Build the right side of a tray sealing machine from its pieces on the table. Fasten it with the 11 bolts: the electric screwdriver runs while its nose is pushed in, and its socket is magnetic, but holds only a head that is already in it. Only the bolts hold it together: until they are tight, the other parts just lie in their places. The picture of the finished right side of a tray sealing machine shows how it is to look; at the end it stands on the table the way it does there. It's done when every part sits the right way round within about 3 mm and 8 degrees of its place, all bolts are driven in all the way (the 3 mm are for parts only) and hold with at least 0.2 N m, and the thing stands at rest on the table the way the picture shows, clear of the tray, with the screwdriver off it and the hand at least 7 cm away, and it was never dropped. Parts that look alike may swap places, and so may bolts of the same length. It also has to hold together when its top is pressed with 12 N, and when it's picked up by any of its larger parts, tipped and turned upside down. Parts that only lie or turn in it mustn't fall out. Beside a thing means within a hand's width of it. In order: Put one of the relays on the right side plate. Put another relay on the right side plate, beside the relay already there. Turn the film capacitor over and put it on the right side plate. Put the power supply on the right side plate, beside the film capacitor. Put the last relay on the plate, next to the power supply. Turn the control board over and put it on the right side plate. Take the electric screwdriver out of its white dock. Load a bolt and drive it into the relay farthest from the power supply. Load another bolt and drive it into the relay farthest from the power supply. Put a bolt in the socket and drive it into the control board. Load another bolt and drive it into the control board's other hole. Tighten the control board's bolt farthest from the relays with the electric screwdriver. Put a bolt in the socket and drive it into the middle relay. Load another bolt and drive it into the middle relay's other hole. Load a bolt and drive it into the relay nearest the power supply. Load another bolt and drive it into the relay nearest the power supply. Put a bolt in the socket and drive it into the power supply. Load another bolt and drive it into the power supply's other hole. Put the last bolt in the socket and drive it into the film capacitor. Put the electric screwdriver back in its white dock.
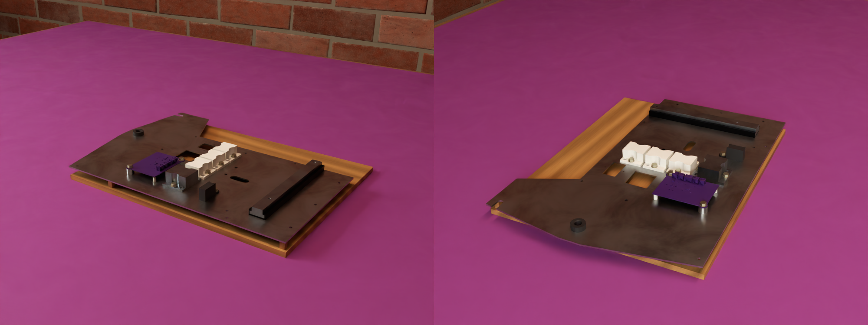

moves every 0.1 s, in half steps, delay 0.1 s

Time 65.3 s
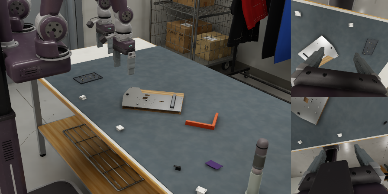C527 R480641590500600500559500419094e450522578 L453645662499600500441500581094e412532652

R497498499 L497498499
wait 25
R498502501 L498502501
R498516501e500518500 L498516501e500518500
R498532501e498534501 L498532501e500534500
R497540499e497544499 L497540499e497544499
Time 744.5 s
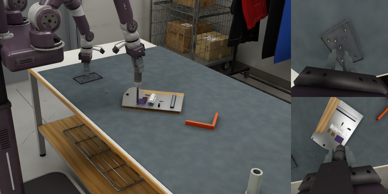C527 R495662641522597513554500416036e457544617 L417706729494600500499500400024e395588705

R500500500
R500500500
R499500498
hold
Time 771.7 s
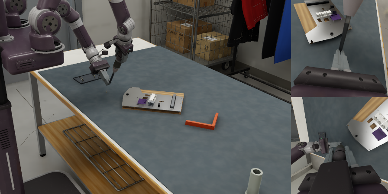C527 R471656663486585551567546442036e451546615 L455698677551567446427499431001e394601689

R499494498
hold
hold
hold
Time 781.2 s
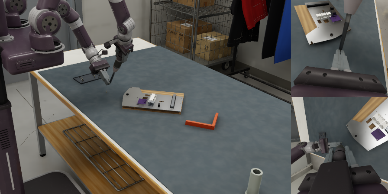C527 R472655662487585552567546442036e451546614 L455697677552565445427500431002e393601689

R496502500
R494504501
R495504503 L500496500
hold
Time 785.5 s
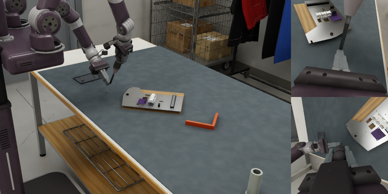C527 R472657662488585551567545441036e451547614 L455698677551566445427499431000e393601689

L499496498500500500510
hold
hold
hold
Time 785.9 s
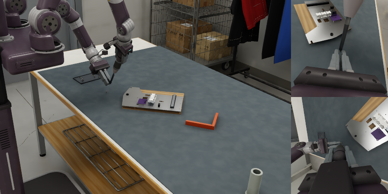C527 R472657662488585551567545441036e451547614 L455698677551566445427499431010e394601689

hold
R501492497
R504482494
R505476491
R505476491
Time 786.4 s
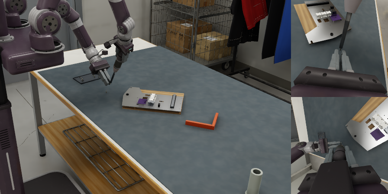C527 R473654661488585551567545441036e451545613 L455698677551566445427499431010e394601689

R504480494
hold
hold
hold
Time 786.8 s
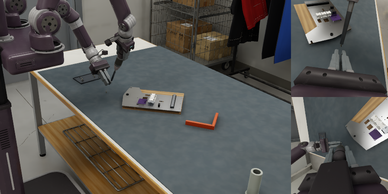C527 R473652661488585551567545441036e450543612 L455698677551566445427499431010e394601689

hold
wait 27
L498498501500500500505
hold
L497498499500500500505
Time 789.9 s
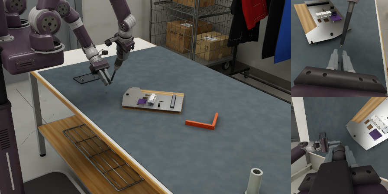C527 R473652661488585551567545441036e450543612 L455698677551566445427499431015e394601689

L490494507
L480486518502500499504
R503490492 L475484522511504504500
R510484484 L478488519526508512500
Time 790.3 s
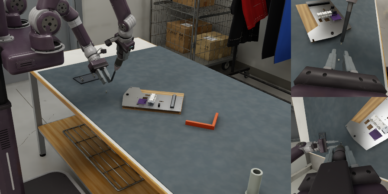C527 R473652661487585551567545441036e450543612 L452696680551567446427500432024e392599690

R524482476494504496500 L485496511539512522500e525440482
R536484464485510491500e501480493 L490504507548516528500
R541492459479514488500 L494508507550520532500
R539500460475516485500 L493506508550520532500
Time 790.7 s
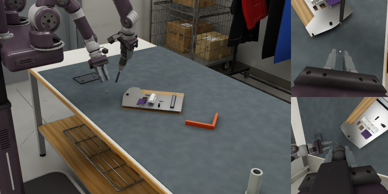C527 R480649654494589544566537435036e451540610 L449696682533588465420506441024e396588687

R538498463475518483500 L495500509548520533500
R538502463476518482500 L494498507546520534500
R538504463476518482500 L496508506538518529500
R485496511507494506500 L501498497486494489500e475512512
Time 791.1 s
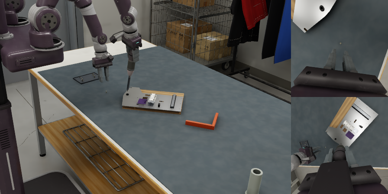C527 R489650646510596526560515422036e451536611 L448697684506600494411503455024e411578680

Re493508490
hold
hold
hold
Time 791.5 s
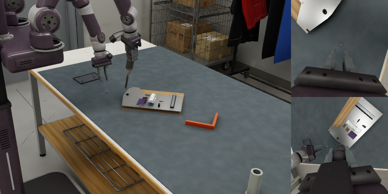C527 R486650649506595532563521425036e450537611 L448697684514598485413505451024e408579681

R501494497
hold
hold
R494496501
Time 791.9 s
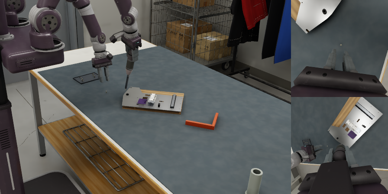C527 R486650648505595532563522425036e450537611 L448697684514598485413505451024e408580682

hold
hold
hold
hold
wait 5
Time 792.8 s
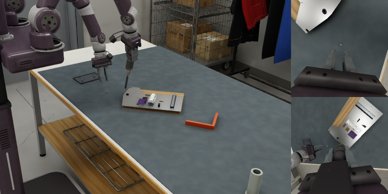C527 R486650649505595532563522425036e450537611 L448697684514598485413505451024e408580682

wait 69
R500496496499502498500 L498500496503500501493
R509496487493506494500 L502508486507504506500
R519498478487510491500 L508514474511508510485
R531498468481516487500 L513522466517510512500
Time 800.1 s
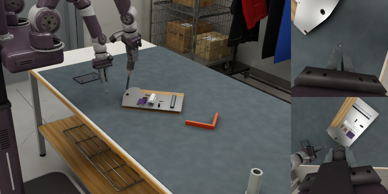C527 R488650647509596528561517423036e450536611 L449698682510599488412503453005e410580680

R535504466480516485500 L515524460517510514495
R529516476485512487500 L513524466514508511500
R516526486491508491500 L508524479510506508500
R505526496 L502524490
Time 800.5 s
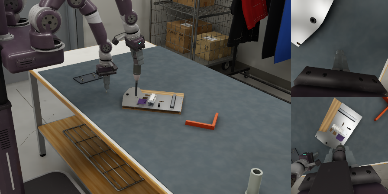C527 R495653641520597514554501416036e454536614 L452704675500600499409500459000e418584671

R498518501499502498500 L498524496
L497522499
L498518501
L498508501
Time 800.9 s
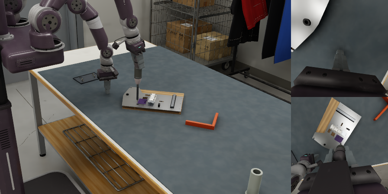C527 R495657641522597513553500415036e456539616 L453710674499600500408499460000e419591669

hold
hold
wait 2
L496498502
L495498504
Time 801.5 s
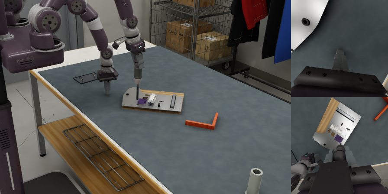C527 R495657640522597513553500415036e456539616 L453710674499600500408499460000e419592669

R496496500 L495498509
L493498510
L493498510
L495498509
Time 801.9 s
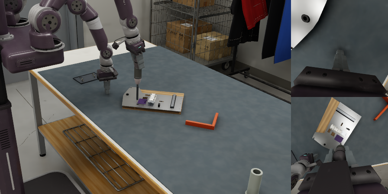C527 R495657640522597513553500415036e456539616 L452710676499600500408499460000e419592670

L495496509
L494494507
L494490507
L494484507
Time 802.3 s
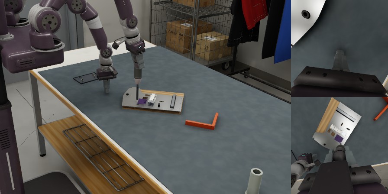C527 R495657640522597513553500415036e456539616 L451709678499600500408499460000e419590672

L492478512503500501516
L487478524505500502500
L486482531506500504509
L487488528506500504500
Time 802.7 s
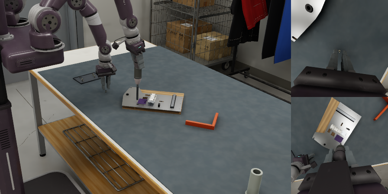C527 R495657640522597513553500415036e456539616 L450706681498600502408500460024e418587673

L488492521
L492494510
hold
hold
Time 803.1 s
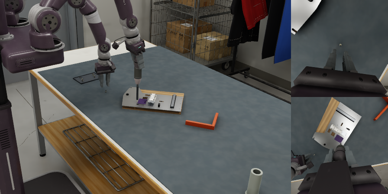C527 R495657640522597513553500415036e456539616 L448704685497600505408499460024e417585675

hold
hold
hold
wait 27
L501500497502498499497
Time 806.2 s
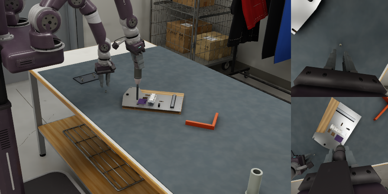C527 R495657640522597513553500415036e456539616 L448704685497600505408499460024e417585675

L505504487503490501500
L509506476503482501497
L512508473503478501500
L511510475505480502497
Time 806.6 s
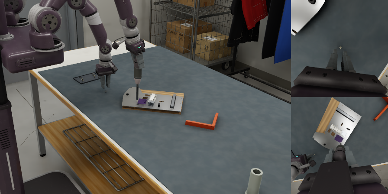C527 R495657640522597513553500415036e456539616 L450706682495600506412499452018e419588671

L506514484503488501500
L501516493
L499516498
L498512501
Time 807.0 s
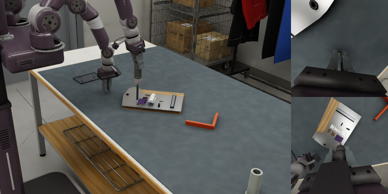C527 R495657640522597513553500415036e456539616 L451709679494600507416499445015e419592669

L497506499
L497500499500500500503
hold
L498498501500500500497
